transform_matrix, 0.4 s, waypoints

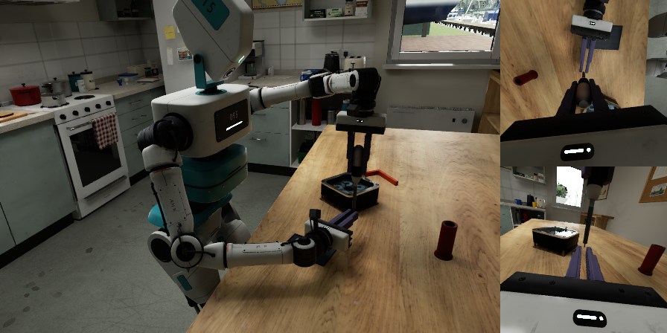R 528 40 83, 26 97 -4, 97 -26 1, 12. L 532 50 237, 0 -1 -100, -100 -5 0, 29. Base. Camera 707 -909 650, -45 80 -39, 88 47 -5
right matrix: 0.004 0.967 0.256 0.528 0.039 -0.256 0.966 0.040 0.999 0.006 -0.039 0.083; gripper: 0.012
left matrix: 0.050 -0.999 -0.004 0.532 -0.999 -0.050 -0.005 0.050 0.005 0.005 -1.000 0.237; gripper: 0.029
base: 0.000 0.000 0.000

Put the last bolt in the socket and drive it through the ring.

right matrix: 0.005 0.967 0.256 0.528 0.040 -0.256 0.966 0.040 0.999 0.005 -0.040 0.082
left matrix: 0.050 -0.999 -0.004 0.531 -0.999 -0.050 -0.006 0.049 0.006 0.004 -1.000 0.258; gripper: 0.000
